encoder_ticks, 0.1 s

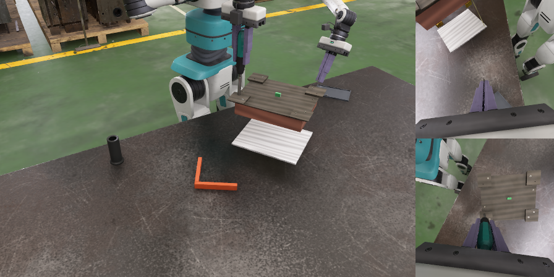R joints 106 64 -87 118 -75 101 -37, 378 -273 322, 0 2 -100, 100 6 0, 27. L joints 54 58 -70 101 -87 65 -71, 435 195 96, -1 -47 -88, -97 23 -11, 2. Torso joints 407. Base. Camera 1045 -1125 802, -56 58 -59, 72 69 0
3252,2774,1058,3393,1198,3192,1622,27,2663,2709,1249,3193,1061,2788,1244,2,407,0,0,2048

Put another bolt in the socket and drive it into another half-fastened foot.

3252,2774,1058,3394,1198,3192,1622,0,2617,2702,1297,3182,1183,2728,1205,0,407,0,0,2048
